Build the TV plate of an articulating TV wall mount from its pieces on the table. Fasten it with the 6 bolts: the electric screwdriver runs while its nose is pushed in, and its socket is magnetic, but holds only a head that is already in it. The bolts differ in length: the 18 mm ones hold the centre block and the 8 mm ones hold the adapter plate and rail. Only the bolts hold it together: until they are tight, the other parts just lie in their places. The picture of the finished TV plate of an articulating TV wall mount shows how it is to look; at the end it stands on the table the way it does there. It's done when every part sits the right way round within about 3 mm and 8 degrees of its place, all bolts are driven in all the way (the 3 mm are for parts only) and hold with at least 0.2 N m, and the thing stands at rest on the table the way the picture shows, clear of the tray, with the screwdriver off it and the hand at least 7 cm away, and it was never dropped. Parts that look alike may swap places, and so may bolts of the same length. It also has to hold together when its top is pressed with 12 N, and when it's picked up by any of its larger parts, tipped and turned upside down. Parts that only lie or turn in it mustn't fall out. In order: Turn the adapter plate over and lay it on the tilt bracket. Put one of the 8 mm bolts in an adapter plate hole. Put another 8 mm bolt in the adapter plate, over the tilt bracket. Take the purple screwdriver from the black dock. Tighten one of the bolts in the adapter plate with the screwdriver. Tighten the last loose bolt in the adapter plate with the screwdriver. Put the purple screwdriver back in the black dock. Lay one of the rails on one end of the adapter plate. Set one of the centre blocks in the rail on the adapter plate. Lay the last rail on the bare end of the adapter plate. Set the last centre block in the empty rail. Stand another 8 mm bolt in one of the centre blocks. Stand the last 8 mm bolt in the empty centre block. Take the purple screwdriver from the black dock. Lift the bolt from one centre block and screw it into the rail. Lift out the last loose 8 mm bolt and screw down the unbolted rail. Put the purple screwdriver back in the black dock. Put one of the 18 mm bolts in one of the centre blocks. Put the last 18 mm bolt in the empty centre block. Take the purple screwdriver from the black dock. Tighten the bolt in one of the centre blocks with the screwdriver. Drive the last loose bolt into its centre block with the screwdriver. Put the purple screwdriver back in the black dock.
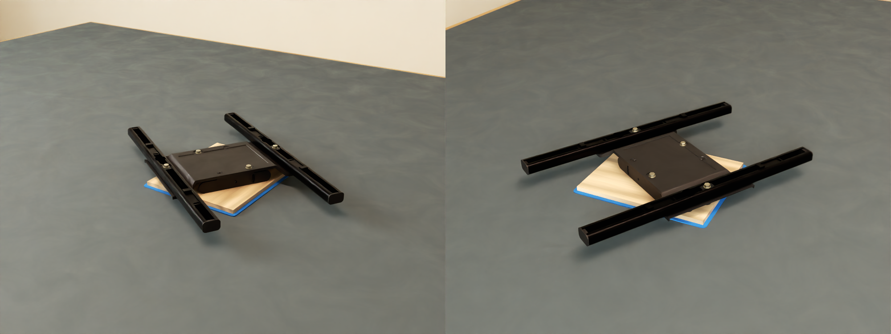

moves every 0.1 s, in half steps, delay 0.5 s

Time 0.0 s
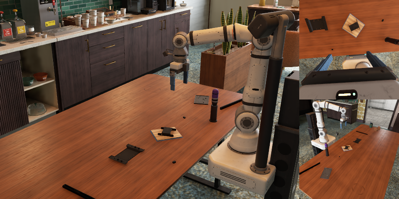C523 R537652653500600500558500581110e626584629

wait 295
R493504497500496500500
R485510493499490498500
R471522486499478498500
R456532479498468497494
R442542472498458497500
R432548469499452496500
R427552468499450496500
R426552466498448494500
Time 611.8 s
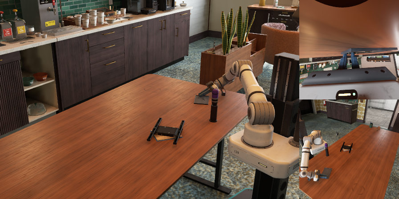C523 R587729812414548483520500402012e639656741

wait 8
R500500500500500500488
hold
hold
hold
hold
hold
hold
hold
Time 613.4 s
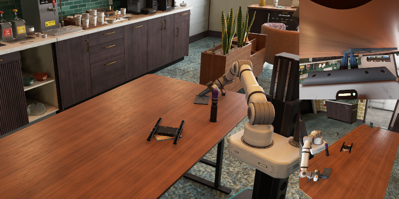C523 R587729812414548482520500402007e639656741

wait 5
R500496500
R500488500
R499478498
R496470491501496497500
R491470477501490494500
R484476455505480489500
R478484433506470484500
R471484416510460479500
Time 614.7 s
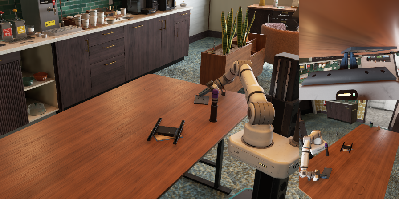C523 R587728812414548483520500402006e639656741

R468484405511454478500
R465482400514452478500
R465484397516452477500
R467482399517452479500
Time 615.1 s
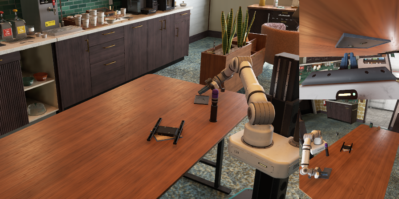C523 R584722804420555474532501405006e635647737

R468482398519452482500
R468482401520454484500
R467484399523454484500
R468486401524454486500
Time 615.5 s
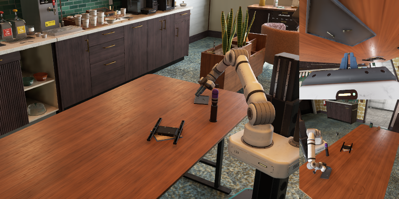C523 R578719787438567459557502418006e628637732

R469488400524452488500
R469486400523454491500
R468488398524454493500
R470492397527454496500
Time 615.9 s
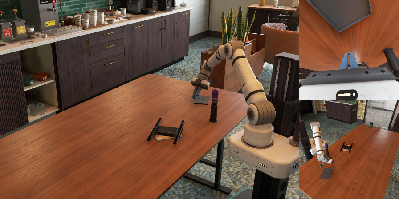C523 R571716767462580453580503440006e618623721

R471498398527454496500
R473502397526454499500
R473502397526454502500
R474502396526454506500
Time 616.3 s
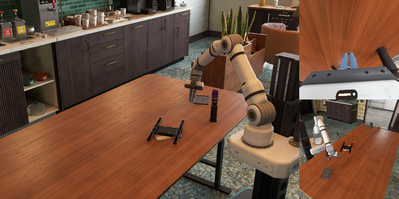C523 R564714747484590459595504470006e610610705

R473502397526454506500
R473504397526454509500
R471504398524454510500
R471506398522454514500
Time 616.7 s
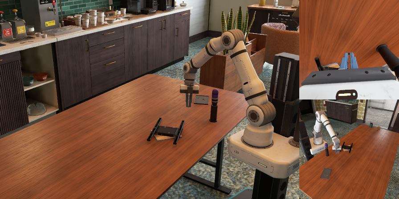C523 R558714723498597475600504507006e607598683

R469506400520456515500
R472508400519456516500
R474508403517456517500
R478508416514460517500
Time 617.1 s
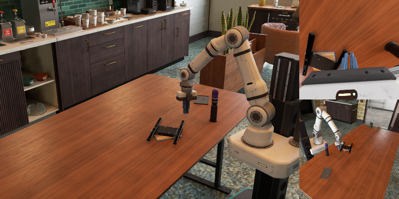C523 R552715702498600493592505540006e608592667

R482508432510468515500
R486514456507480510500
R492522474505488507500
R495524489
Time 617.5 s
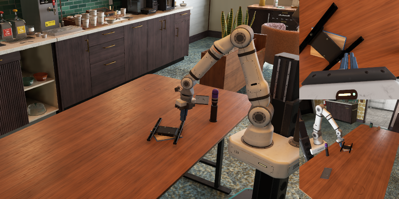C523 R546716685489599505577506564006e610590659

R498518497
R501510502
hold
hold
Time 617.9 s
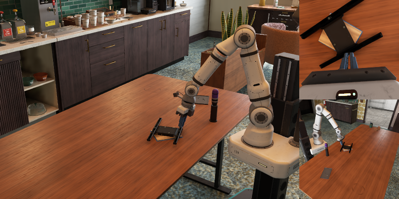C523 R542719672478597509561506579006e611589652

hold
hold
hold
hold
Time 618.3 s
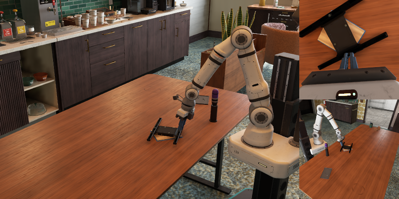C523 R542722672478597509561507579006e609590653

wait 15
R499500498
R498502497
R499506496
R501508497
R502506499
R502504499
R502504499
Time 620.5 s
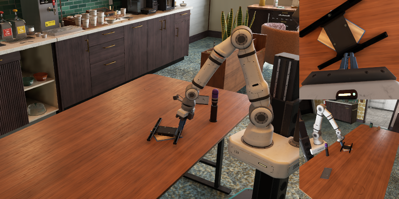C523 R542722672478597509561507579006e608590653

R500504500
R501504502
R501506502
hold
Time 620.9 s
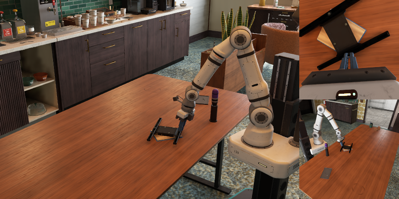C523 R542723671478597509561507579006e607590653

R500500500
hold
hold
hold
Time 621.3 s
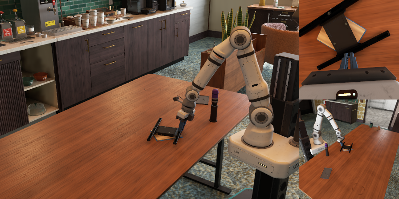C523 R542724671477597509561507579006e607590653

hold
hold
hold
hold
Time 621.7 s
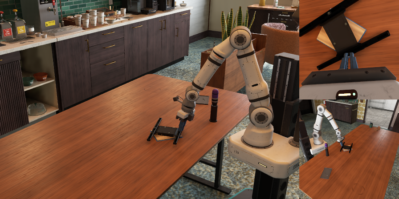C523 R542724671478597509561507579006e607590653

hold
R499502503
R498504501
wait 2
R501504497
hold
R502504499
